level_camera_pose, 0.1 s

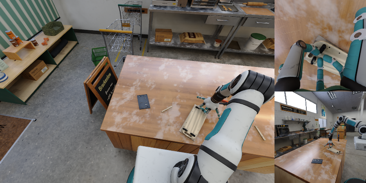R 550 865 492, -4 100 3, -87 -2 -50, 17, tips 0 -17 132, 113 -36 129, 9 13 132, -9 13 133, -113 -37 129. Base. Camera 900, 0 78 62, 100 0 0
R638716373496600503413498450017t500500500i500500500m500500500r500500500l500500500 B500500500

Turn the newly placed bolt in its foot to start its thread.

Rt500501500i499500501r499500500l499499499
